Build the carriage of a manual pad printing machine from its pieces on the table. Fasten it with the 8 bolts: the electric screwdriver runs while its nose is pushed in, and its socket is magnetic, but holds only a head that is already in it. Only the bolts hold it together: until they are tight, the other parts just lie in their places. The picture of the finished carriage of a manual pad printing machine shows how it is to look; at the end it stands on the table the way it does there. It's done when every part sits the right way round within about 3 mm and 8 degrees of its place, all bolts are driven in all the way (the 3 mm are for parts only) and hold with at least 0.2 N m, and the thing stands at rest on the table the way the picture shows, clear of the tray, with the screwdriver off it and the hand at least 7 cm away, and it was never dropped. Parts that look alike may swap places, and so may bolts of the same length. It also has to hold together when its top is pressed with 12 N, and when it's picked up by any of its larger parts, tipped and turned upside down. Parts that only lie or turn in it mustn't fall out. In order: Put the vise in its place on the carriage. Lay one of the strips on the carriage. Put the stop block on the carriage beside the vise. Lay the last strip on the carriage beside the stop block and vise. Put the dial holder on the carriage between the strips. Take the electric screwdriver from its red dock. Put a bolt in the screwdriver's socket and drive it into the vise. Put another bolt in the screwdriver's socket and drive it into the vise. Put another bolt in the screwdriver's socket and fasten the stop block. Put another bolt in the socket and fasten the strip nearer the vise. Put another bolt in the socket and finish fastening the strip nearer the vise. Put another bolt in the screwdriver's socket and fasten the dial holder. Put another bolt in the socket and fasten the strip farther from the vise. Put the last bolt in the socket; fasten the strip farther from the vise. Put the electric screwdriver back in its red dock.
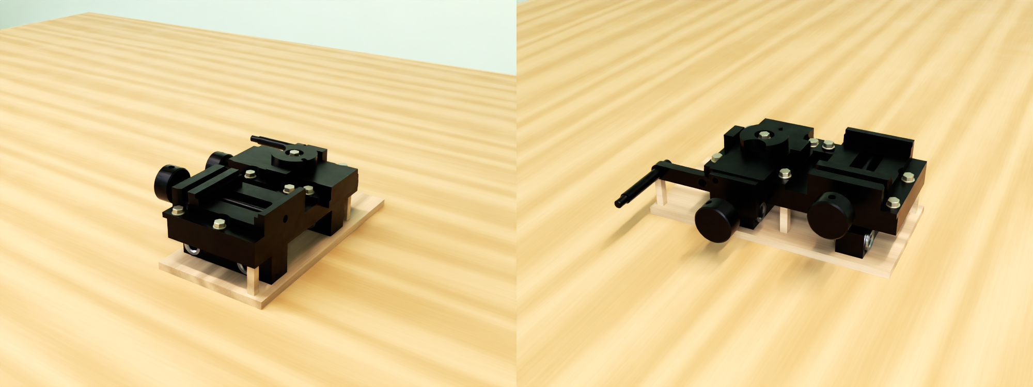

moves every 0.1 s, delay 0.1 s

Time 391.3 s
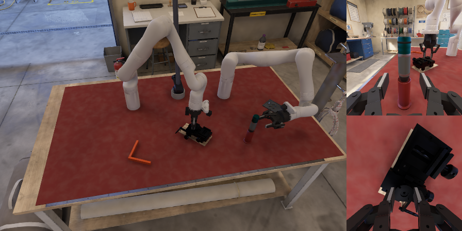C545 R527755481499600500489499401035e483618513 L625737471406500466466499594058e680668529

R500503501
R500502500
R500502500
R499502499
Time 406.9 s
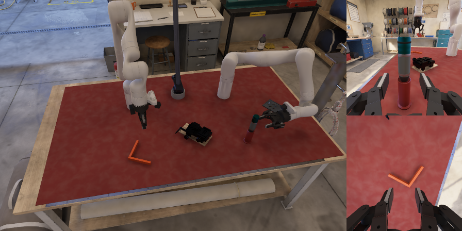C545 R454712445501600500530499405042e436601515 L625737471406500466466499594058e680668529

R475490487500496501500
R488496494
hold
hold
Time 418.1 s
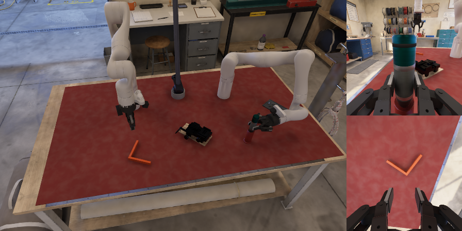C545 R445709441500600500534500406042e435601514 L608738465406500467467499594033e676666522

L500496500500500500490
L500492500
L500484500
L500478500e492480503
L499469500
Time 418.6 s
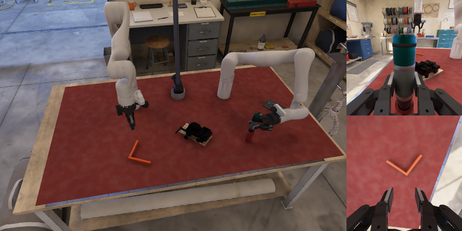C545 R445709441500600500534500406042e435601514 L608734465406500466466499594033e674661524

L499463500
L498459501
L499461502
L500467501
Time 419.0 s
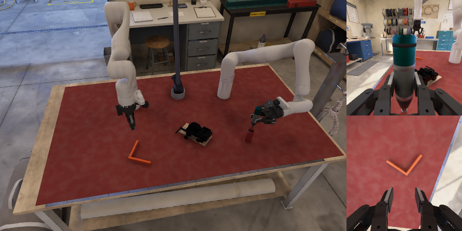C545 R445709441500600500534500406042e435601514 L607718465406500467467499594033e669648528

L501476500
L501488500
L501496500
hold
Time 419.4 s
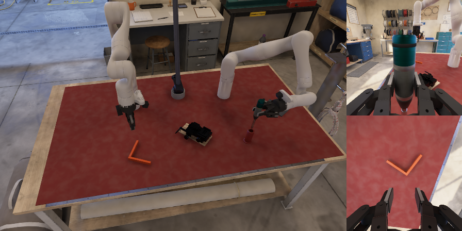C545 R445709441500600500534500406042e435601514 L608710465406500467467499594033e667643530

hold
hold
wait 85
R501499500500500500516 L498499500
R509496504 L488499500500502500500
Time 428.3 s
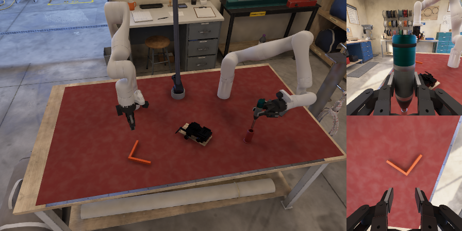C545 R445708441500600500534500406042e435601514 L608710465406500467467499594033e667644530

R520491508500499500500 L475499501500504499500
R532485513500497500500 L460499501500507499500e485493483
R541481515500497500500 L451499501500509499500
R545479517500497500500 L445499501500510500500
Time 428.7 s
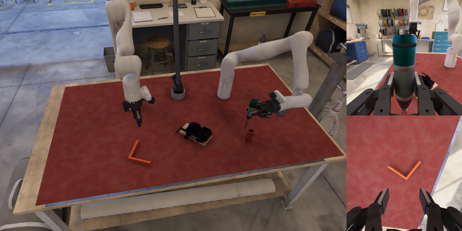C545 R458703446500600500537500407058e436600518 L592710466403501476476500597033e662642524

R545480517500497500500 L446499502500510500500
R545480518500497500500 L444500503500510500500
R547479518501497500500 L443501503501510499500
R546479517501497500500 L443501504501510500500e474500473
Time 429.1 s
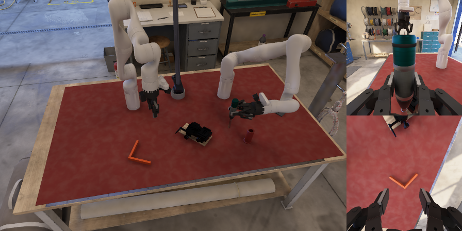C545 R477694453500600499541500409058e439600521 L569710467400501490490499600033e653641514

R546480517500497500500 L444501505500510500500
R546481516500497500500 L443501504500510500500
R545481516501497500500e519504496 L444502503500509500500
R545481516501497500500 L444502503500509500500
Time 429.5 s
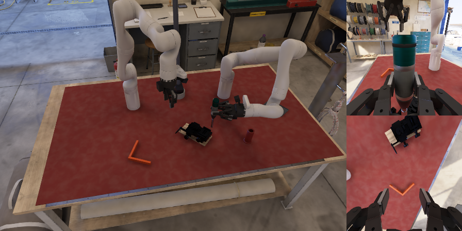C545 R496685460500600500544500410058e446601519 L544711469400501505505499600033e642643502

R546480516500497500500 L445502503500509500500
R547481517500497500500 L453500502500508501500
R546483517500497500500 L465499500500506501500
R539496515500497500500 L482499499
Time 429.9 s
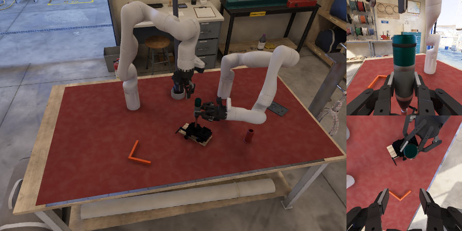C545 R516677467500600500548500412058e456604516 L525712470401500517517499599033e631647492

R529510511 L493499500
R516520505
R507520502
R501514500 L501499499
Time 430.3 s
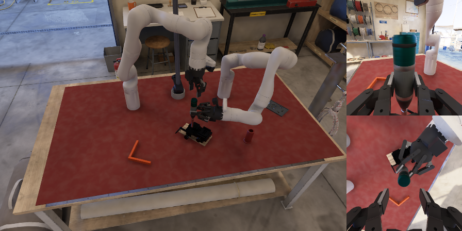C545 R524683470499600500549500413058e461606515 L523712470402500517517499598033e630647492

R499505500500499499500
hold
L500500500500501500500
R500500500
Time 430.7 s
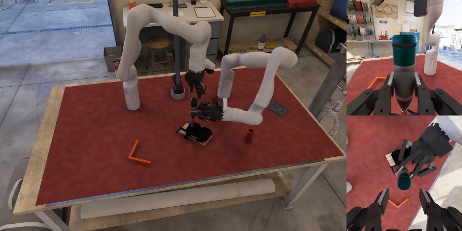C545 R524684470500600500550500414058e460606515 L523712470402500518518499598033e630647492

hold
L500499500
hold
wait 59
R500507500501500500500
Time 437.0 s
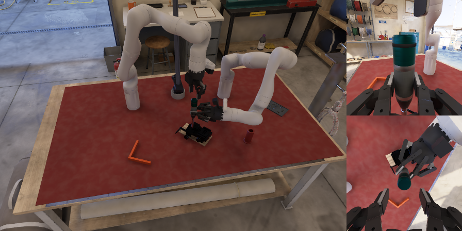C545 R524684470500600500550500413058e460606515 L523712470402500518518499598033e629647491

R501516500
R500522500501501500500
R500521501
R499519500
